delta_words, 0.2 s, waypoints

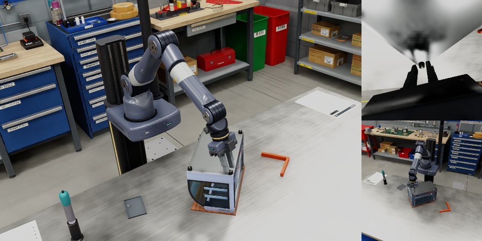R 104 866 1135, 19 97 -17, 66 0 75, 24. Base. Camera 1088, -4 50 87, 100 9 0

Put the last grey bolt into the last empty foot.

R left 5 up 12 away 1 tipleft 1 B500500500
